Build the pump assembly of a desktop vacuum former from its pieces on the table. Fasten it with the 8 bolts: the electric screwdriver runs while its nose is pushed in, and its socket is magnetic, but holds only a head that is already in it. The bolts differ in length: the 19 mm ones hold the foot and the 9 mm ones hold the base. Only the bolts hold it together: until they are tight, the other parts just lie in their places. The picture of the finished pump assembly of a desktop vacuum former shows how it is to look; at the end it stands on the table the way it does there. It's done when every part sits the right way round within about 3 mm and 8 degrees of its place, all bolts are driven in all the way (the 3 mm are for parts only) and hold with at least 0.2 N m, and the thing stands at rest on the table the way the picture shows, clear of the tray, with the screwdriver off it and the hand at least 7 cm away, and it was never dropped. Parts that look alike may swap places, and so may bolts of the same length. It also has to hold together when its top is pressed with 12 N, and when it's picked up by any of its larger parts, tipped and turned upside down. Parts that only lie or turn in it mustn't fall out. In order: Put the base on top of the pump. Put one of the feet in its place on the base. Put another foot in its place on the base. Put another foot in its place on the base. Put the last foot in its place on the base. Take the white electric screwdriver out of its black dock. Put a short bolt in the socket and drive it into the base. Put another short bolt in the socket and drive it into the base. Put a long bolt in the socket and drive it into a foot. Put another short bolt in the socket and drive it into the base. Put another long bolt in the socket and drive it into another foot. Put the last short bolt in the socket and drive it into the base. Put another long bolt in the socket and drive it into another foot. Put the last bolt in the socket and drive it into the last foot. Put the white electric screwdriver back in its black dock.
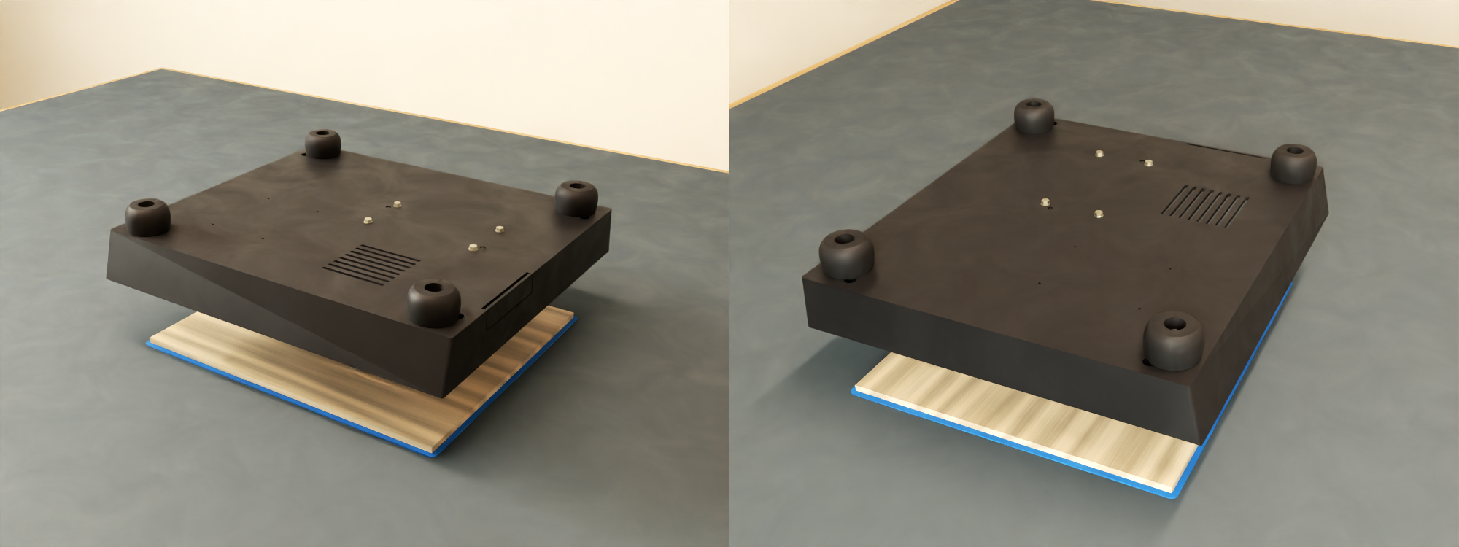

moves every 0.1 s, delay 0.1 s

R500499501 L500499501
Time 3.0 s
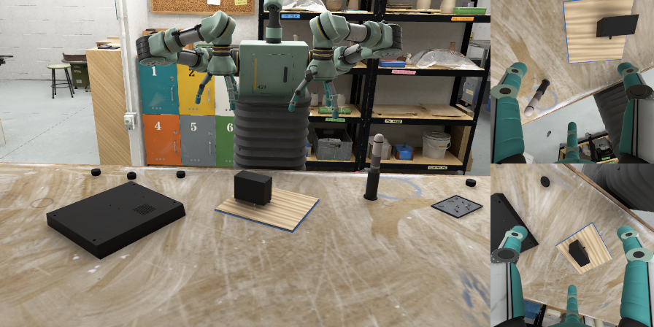C522 R481578586500600500600500496142t500418647i571541647m429541647e419540612 L557575558500600500400500506142t500582647i571459647m429459647e616528596

hold
hold
hold
L501499502
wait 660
R501495502 L500495501
R501488502 L500488501e498490499
R501479501 L500479501e498481499
R501471501 L500471502e498473498
R500471501 L500470502
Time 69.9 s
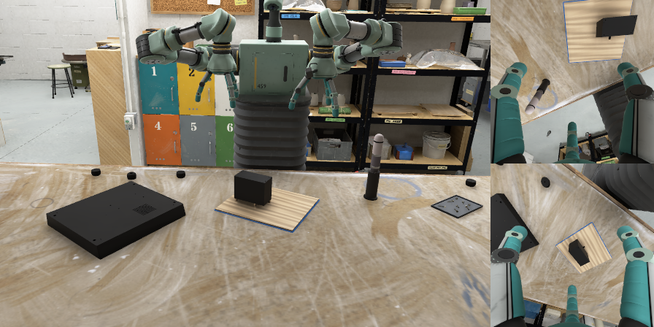C522 R481576587500600500600500496142t500418647i571541647m429541647e420537612 L557573558500600500400500506142t500582647i571459647m429459647e615525597

R500476502e500477499 L501476502e499478498
R500485502 L501485501
hold
hold
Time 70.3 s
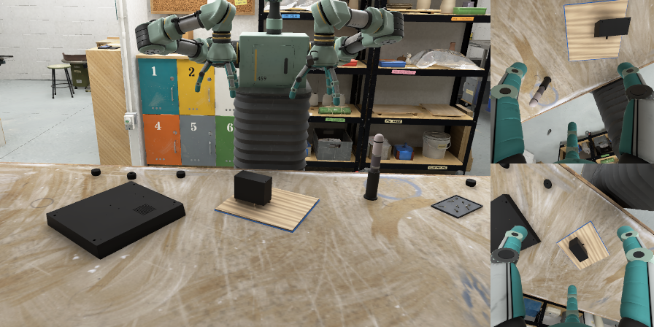C522 R481568587500600500600500496142t500418647i571541647m429541647e420529612 L557565558500600500400500506142t500582647i571459647m429459647e615517597

hold
hold
L500498502
hold
hold
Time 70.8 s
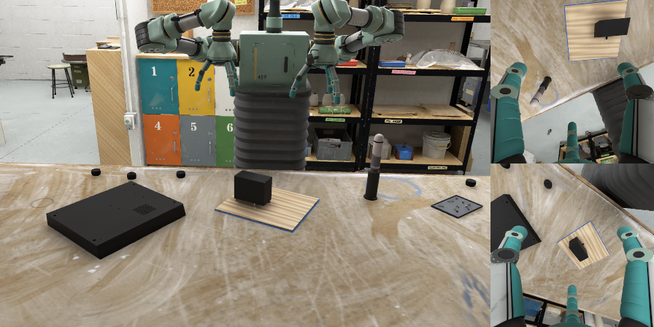C522 R481567587500600500600500496142t500418647i571541647m429541647e419529612 L557564558500600500400500506142t500582647i571459647m429459647e615517597

hold
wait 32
B497496499
B488486497
B479475495
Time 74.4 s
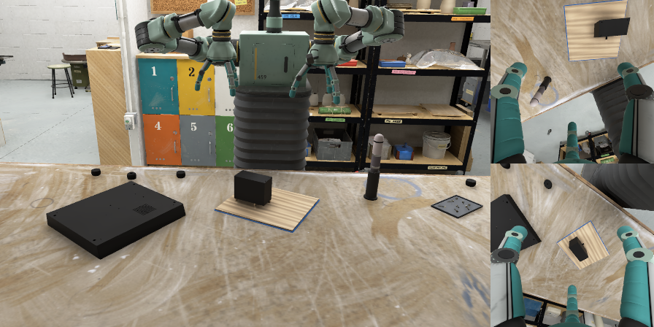C522 R480567587500600500600500496142t500418647i571541647m429541647e419529612 L557564558499600500400499506142t500582647i571459647m429459647e615517597

B474470493
B477473494
B486484496
B496492498
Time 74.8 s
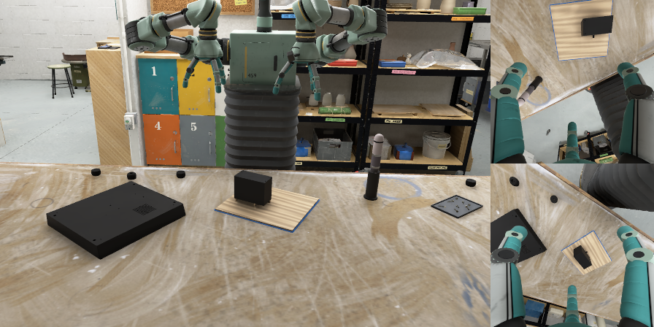C522 R467566599500600500600500494142t500418647i571541647m429541647e407529625 L542563569500600499400500508142t500582647i571459647m429459647e603516606

R512501490 B501491497
B503482496
B504471494
B504461491
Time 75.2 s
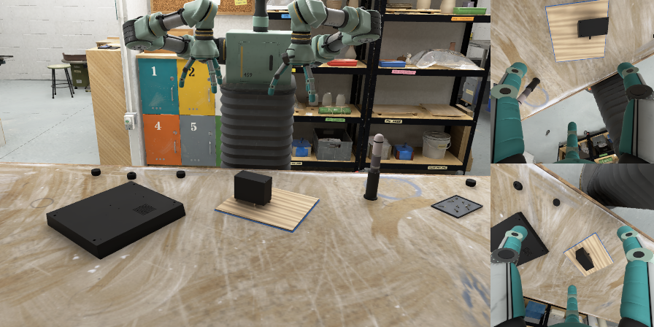C522 R466567598499600501600501493142t500418647i571541647m429541647e402529625 L541565567499600500400499508142t500582647i571459647m429459647e597517606

B503452488
B504445486
B505441486
B506438485
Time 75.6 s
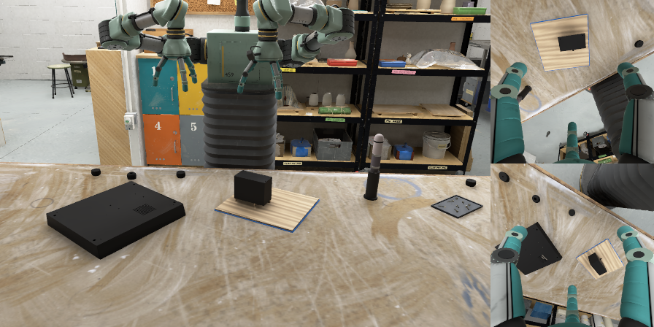C522 R442566601500600500600500490142t500418647i571541647m429541647e379529630 L517563568500600500401500512142t500582647i571459647m429459647e574516603

B506435484
B506434484
B505434484
B505436484
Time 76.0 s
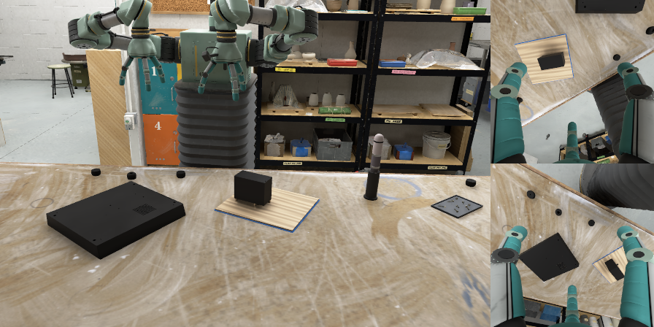C522 R408567604500600500599500485142t500418647i571541647m429541647e350529636 L481564567499600500401499516142t500582647i571459647m429459647e543517600

B505440485
B505446487
B504453489
B504461491
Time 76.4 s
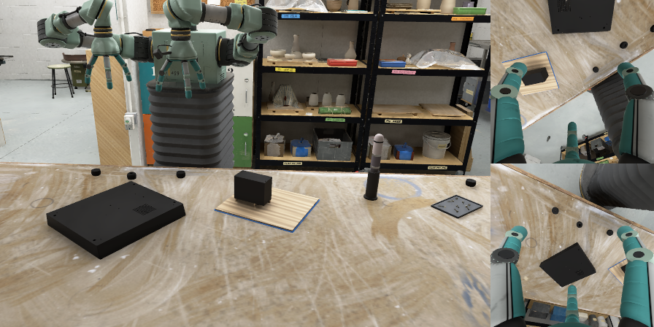C522 R377567609500600500598500481142t500418647i571541647m429541647e321529643 L448564569500600500402500521142t500582647i571459647m429459647e513517599

B503470493
B502479495
B501489497
hold
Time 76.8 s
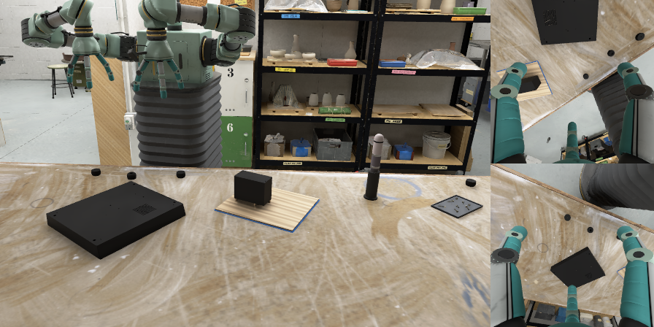C522 R363567611500600500598500479142t500418647i571541647m429541647e307529647 L433564570500600500403500523142t500582647i571459647m429459647e497517599

hold
hold
hold
hold
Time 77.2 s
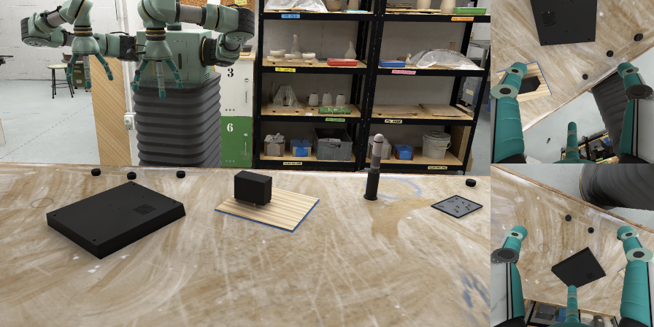C522 R362566612500600500598500479142t500418647i571541647m429541647e306529647 L432564570499600500403499523142t500582647i571459647m429459647e496517599

hold
hold
hold
hold
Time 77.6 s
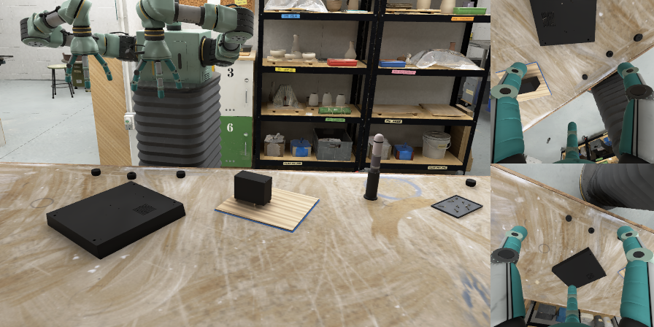C522 R361567612500600500598500479142t500418647i571541647m429541647e305529647 L431564570500600500403500523142t500582647i571459647m429459647e496517599

hold
hold
hold
hold
hold
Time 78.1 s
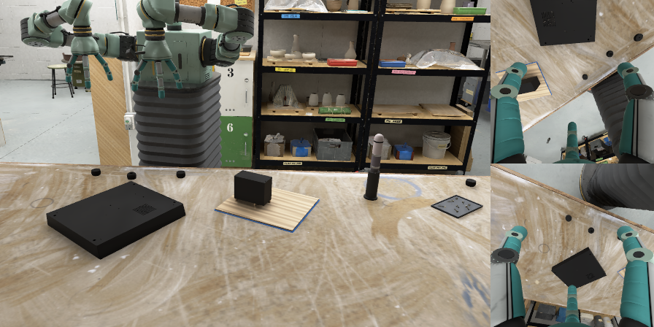C522 R361567612500600500598500479142t500418647i571541647m429541647e305529647 L432564570500600500403500523142t500582647i571459647m429459647e496517599

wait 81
R501500500499498500500 L501500500
R502502498499494499500 L501501499499500501500
R504506495498487498500 L501503497
R506509492496480497500 L501505495498500502500
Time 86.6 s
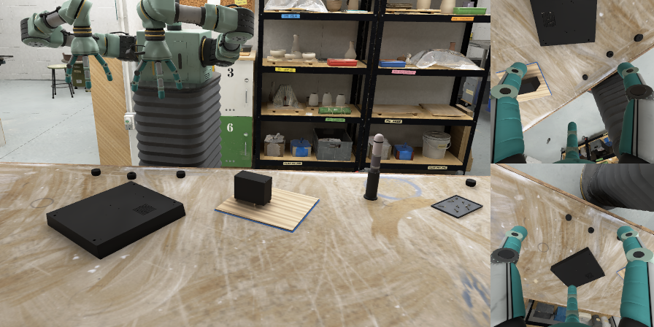C522 R362567611500600499598500482142t500418647i571541647m429541647e305529647 L432564570499600500403499523142t500582647i571459647m429459647e496517599

R508513488494473496500 L502508492497500503500
R510516484493467495500 L502511489495500504500
R511519482491463495500 L503515485494500505500
R512520481490461496500 L503518482493500506500
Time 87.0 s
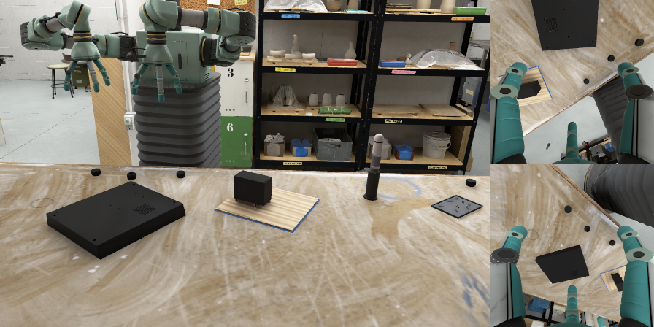C522 R364572607506600495599495512142t500418647i571541647m429541647e305532647 L432567567496600496403497523142t500582647i571459647m429459647e498519598

R512520482489461496500 L504520479493500507500
R512519483488461497500 L504522478492500507500
R512520483488461498500 L504524477492500507500
R512520482487461498500 L504524476491500508500
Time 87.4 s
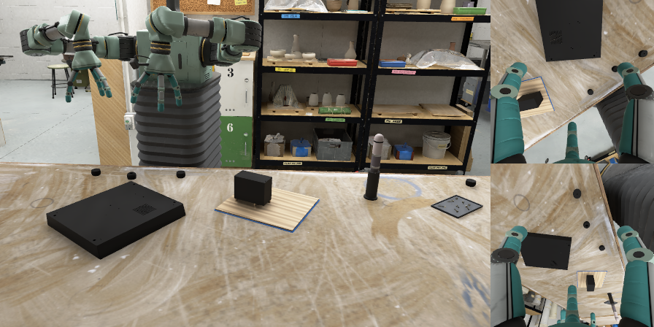C522 R368578600514598487585495553142t500418647i571541647m429541647e304538646 L433574560489599489403492524142t500582647i571459647m429459647e502526597

R512520482486462499500 L505525475491500508500
R511520481485462500500 L505526475491500508500
R511520481484462501500 L505526474491500508500
R511521482483462501500 L504525475491500508500
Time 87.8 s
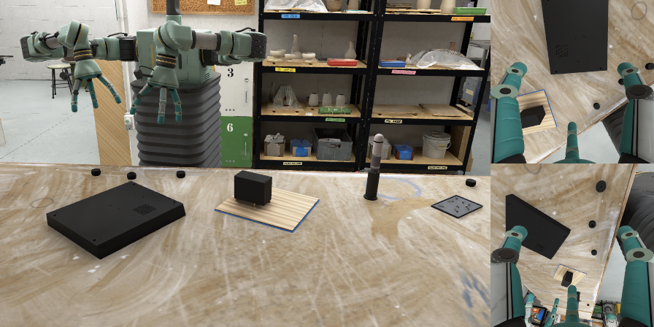C522 R372585593521596480555505583142t500418647i571541647m429541647e304543645 L434582551481596480404486525142t500582647i571459647m429459647e506534597

R511520482483463502500 L504525475491500508500
R511520482482463502500 L504525475491500508500
R511520482481464503500 L504526475491500508500
R512520482481464504500 L504526475491500508500
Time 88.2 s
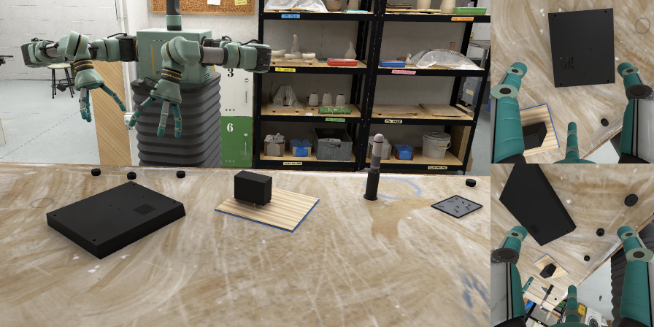C522 R376591587529592473517522596142t500418647i571541647m429541647e304549645 L435590543472592471406480526142t500582647i571459647m429459647e510543597

R511520482480465505500 L503526475491500508500
R511520481479465505500 L504525474491499508500
R511521482478466506500 L504525475491500508500
R511521482478466506500 L503525475491500508500
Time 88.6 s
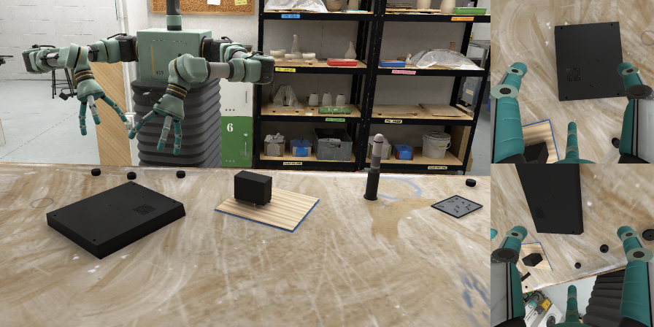C522 R380598580536587467479542588142t500418647i571541647m429541647e304554645 L435599534465586463408474528142t500582647i571459647m429459647e513552598

R512520482477467507500 L504525475491500508500
R512520482477467508500 L504525475491500508500
R512520481476468508500 L504525474491500508500
R512521482475468509500 L503525474491500508500
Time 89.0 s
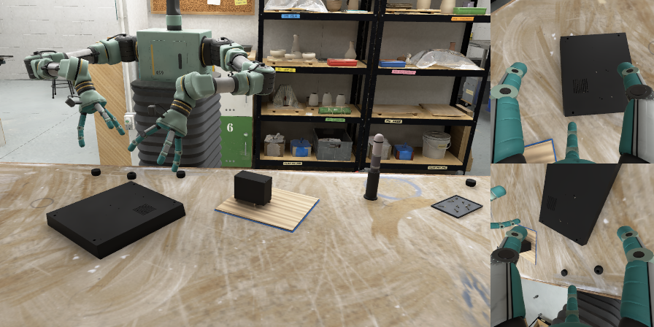C522 R384605574543581461447558562142t500418647i571541647m429541647e305560645 L436607526457579455410469531142t500582647i571459647m429459647e514561599

R511520481474469509500 L503526475491500508500
R511520482474470510500 L503526475491500508500
R511520481473471511500 L503525476491499508500
R511521481473471511500 L503523477491499507500
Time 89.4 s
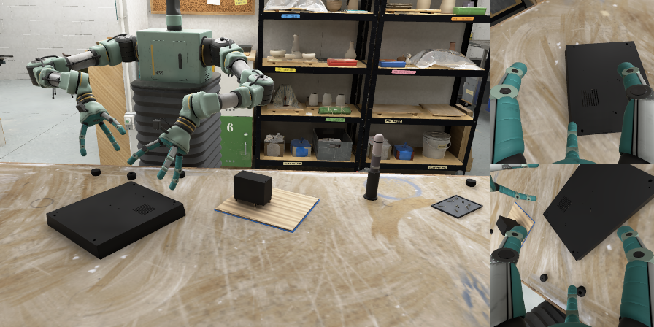C522 R388611568549574455426563522142t500418647i571541647m429541647e307565644 L437615517451570448413464534142t500582647i571459647m429459647e513570600

R511521481472472512500 L503521481493499506500
R511521481472473512500 L502519485494500505500
R511520483473475512500 L502516490
R510520485475479511500 L501514495497500502500
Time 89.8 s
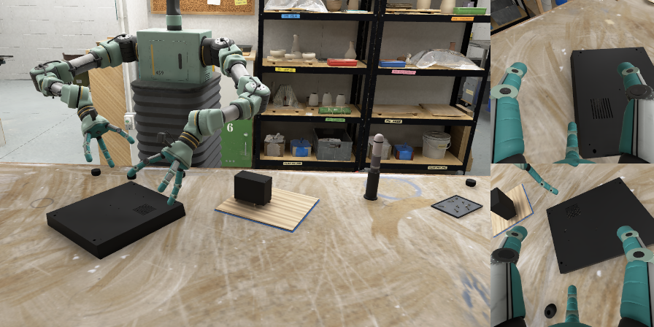C522 R392617562554568451418555485142t500418647i571541647m429541647e310570642 L437622511447563444415461536142t500582647i571459647m429459647e510577601

R507519490482485508500 L500510499
R504517495489491505500 L500506501
R501512499495496502500 L500503502
hold
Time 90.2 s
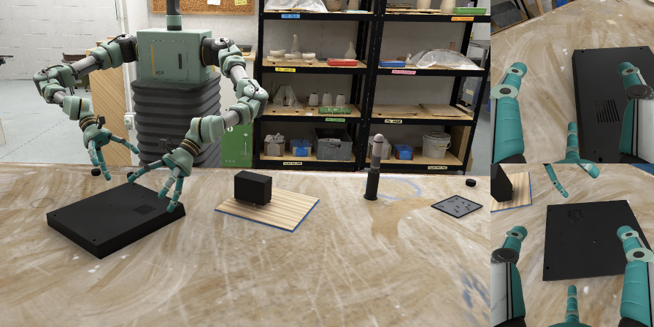C522 R394625558558562447419540458142t500418647i571541647m429541647e313575641 L438626509446561442416460537142t500582647i571459647m429459647e508581602

hold
hold
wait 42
R500500502 L500499501
R500503502 L500502501
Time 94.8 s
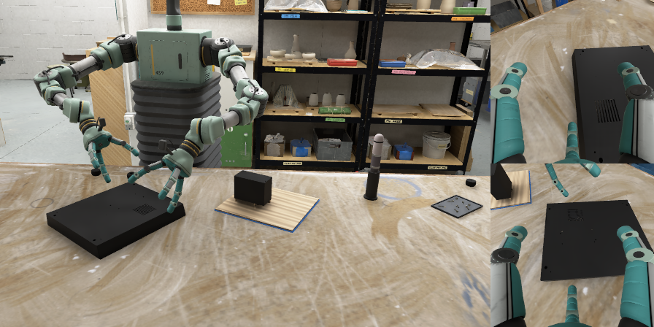C522 R394626558558562447419539457142t500418647i571541647m429541647e313576641 L438626509446561442416460537142t500582647i571459647m429459647e508581602

R500507502 L500507501
R500513502 L500513501
R500517502 L500517501
R501519501 L499519502
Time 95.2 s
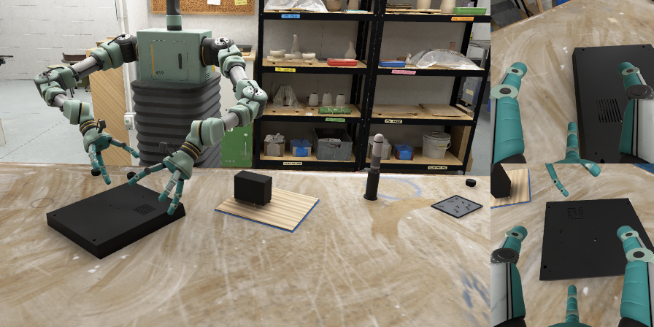C522 R394627558558562447419539457142t500418647i571541647m429541647e314577642 L438628509446561442416460537142t500582647i571459647m429459647e507582602

R502518500 L497518504
R504515498 L496514505
R506510497 L494509507
R508504495 L492505508
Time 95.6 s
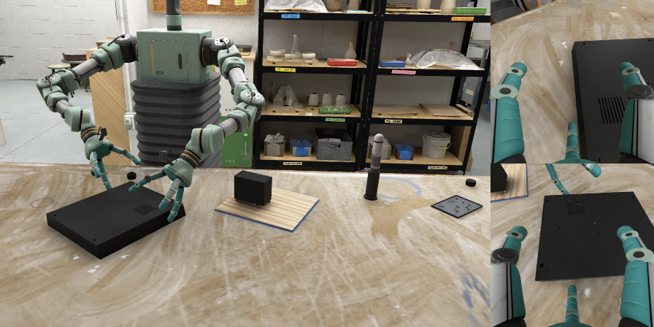C522 R394634558558562447419539457142t500418647i571541647m429541647e316581642 L438634509446561442416460537142t500582647i571459647m429459647e505585603

R509501495 L491502510
R509499495 L491499509
R508499495 L492498508
R508499496 L492498508
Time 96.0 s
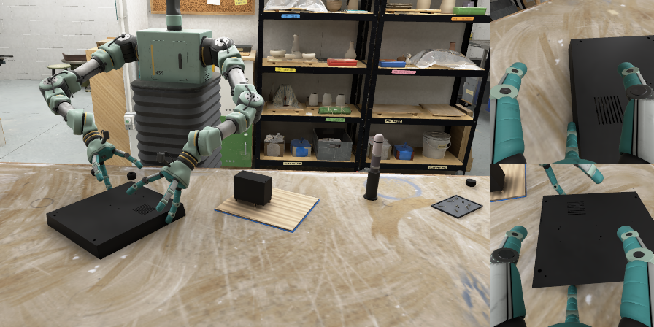C522 R397636556558562447419539457142t500418647i571541647m429541646e318582640 L435636511446561442416461537142t500582647i571459647m430457647e505586603

R507499496 L492498508
R507499497m504498502 L493498507
R506499498m506496503 L493498506m497505500
Rm508495504 Lm496507500
